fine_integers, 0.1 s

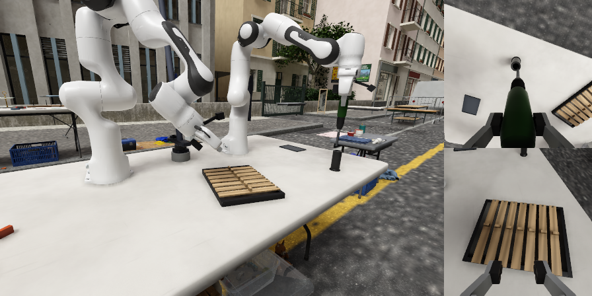R 394 -63 162, 18 70 -69, 97 -24 0, 40. L 579 519 318, 0 -1 -100, 31 -95 1, 38. Camera 1008 -523 355, -76 61 -25, 62 78 2
39447,-6284,16220,-19835,-15483,-8485,4000,57884,51879,31834,30956,4907,53,3770

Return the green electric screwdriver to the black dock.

39449,-6266,16221,-19835,-15466,-8513,4000,58103,52782,28734,31008,4962,30,2771
